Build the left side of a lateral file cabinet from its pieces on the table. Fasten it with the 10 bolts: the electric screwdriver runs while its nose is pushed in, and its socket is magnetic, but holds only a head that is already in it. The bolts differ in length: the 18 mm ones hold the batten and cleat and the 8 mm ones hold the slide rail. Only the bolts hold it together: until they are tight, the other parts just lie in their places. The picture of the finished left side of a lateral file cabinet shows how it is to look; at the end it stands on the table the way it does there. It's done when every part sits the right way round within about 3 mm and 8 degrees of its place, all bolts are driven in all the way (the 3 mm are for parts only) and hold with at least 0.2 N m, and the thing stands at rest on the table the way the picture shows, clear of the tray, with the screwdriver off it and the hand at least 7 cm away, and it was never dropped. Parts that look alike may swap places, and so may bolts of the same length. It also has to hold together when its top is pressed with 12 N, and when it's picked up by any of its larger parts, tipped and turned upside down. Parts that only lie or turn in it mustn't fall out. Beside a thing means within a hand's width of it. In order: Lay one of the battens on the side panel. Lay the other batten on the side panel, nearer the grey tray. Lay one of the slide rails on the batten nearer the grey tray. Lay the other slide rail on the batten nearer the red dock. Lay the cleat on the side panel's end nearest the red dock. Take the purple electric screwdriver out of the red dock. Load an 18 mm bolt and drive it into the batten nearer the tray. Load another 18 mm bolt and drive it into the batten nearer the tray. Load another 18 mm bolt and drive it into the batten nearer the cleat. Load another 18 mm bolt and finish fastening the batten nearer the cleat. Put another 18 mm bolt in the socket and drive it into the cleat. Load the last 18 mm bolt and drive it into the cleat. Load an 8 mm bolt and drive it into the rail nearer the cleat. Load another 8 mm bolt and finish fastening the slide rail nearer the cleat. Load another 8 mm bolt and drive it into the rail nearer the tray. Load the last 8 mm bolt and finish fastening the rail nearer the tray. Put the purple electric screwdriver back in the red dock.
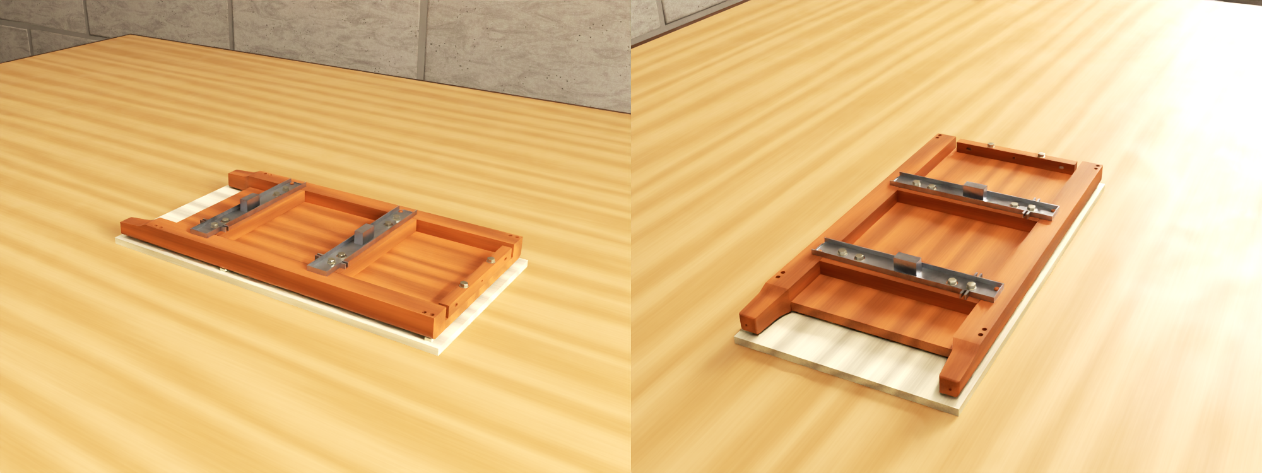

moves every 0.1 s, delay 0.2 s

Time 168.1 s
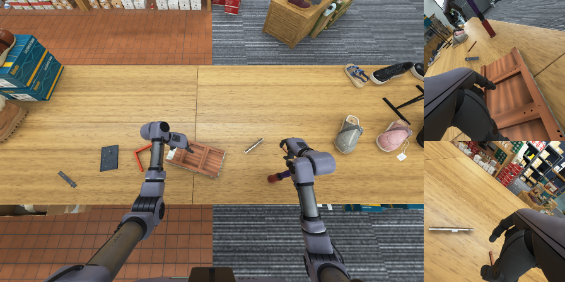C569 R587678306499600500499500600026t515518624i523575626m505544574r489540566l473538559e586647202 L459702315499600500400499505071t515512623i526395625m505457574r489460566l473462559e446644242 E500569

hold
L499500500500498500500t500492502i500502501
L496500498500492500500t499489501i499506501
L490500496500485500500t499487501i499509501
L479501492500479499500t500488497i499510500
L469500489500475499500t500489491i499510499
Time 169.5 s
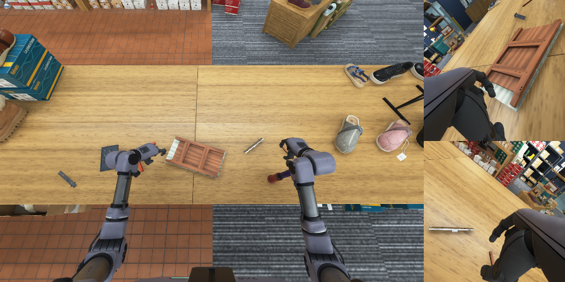C569 R587678306499600500499500600026t515518624i523575626m505544574r489540566l473538559e586647202 L423702303500600500431500427027t515483609i524424610m505457574r489460566l473462559e417648210 E500569

L451501481501474500500
L452501481501475500500
L451500481500475500500
L450499482500475500500
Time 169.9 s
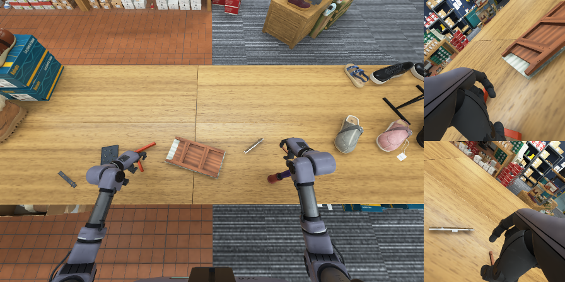C569 R587678305499600500499500600026t515518624i523575626m505544574r489540566l473538559e586647202 L401703295501600501465501406026t515482609i523425610m505457574r489460566l473462559e401640195 E500569

L448499483501474501500
L449499483501474501500
L450500482500474501500
L450501482500474501500
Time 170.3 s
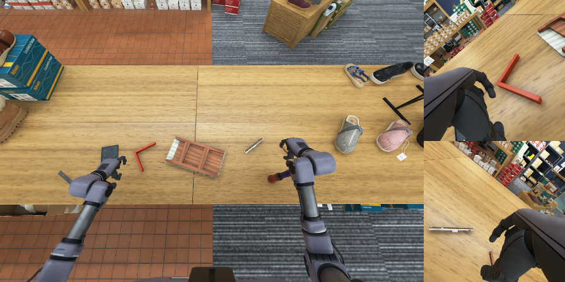C569 R587678306499600500499500600026t515518624i523575626m505544574r489540566l473538559e586647202 L379702287500600502502502400026t515482609i523425610m505457574r489460566l473462559e389630186 E500569

L449501481500473501500
L450501481500472501500
L452501483501472501500
L453501483501472501500
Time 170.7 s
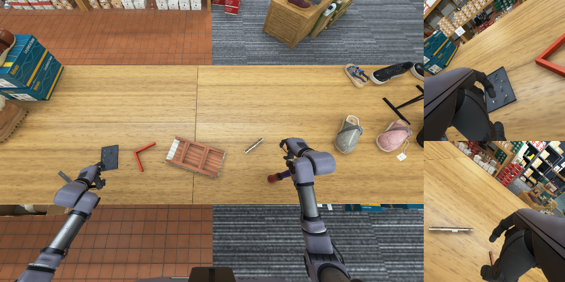C569 R587678305499600500499500600026t515518624i523575626m505544574r489540566l473538559e586647202 L358702279500600502540502408026t515482609i523425610m505457574r489460566l473462559e381621183 E500569

L454501484500472501500
L458500485500473501500
L463500487500473501500
L471501489499475501500
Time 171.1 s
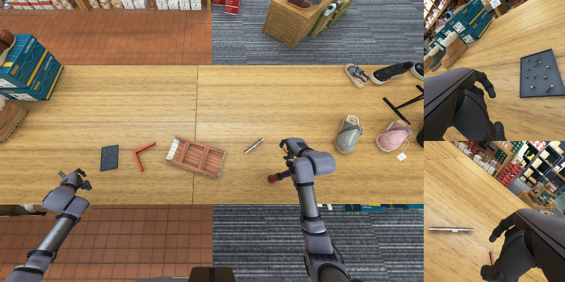C569 R587678305499600500499500600026t515518624i523575626m505544574r489540566l473538559e586647202 L338702272499600502573503432026t515482609i523425610m505457574r489460566l473462559e378617184 E500569

L482501493499480501500
L492502497499486501500
L497502498499493501500
L499501499500497500500
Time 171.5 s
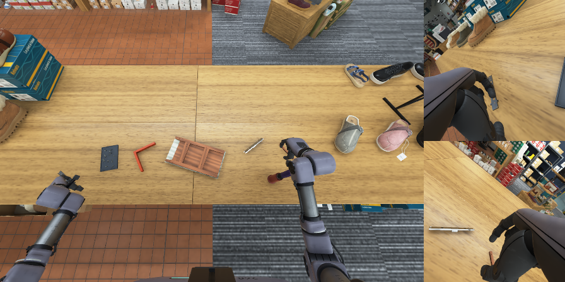C569 R587678306499600500499500600026t515518624i523575626m505544574r489540566l473538559e586647202 L327702269497600502591503459026t515482609i523425610m505457574r489460566l473462559e378619187 E500569

L500500500500499500500
hold
hold
hold
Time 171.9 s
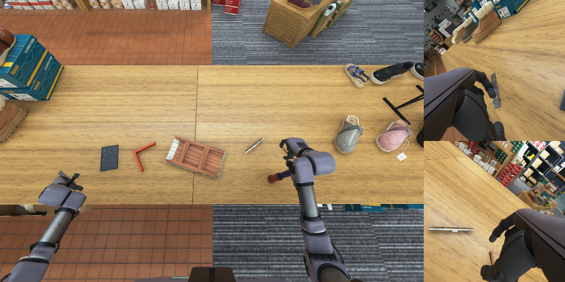C569 R587678306499600500499500600026t515518624i523575626m505544574r489540566l473538559e586647202 L327702268497600501593503463026t515482609i523425610m505457574r489460566l473462559e379620189 E500569

hold
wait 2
B500507500
B500521500
B500537500
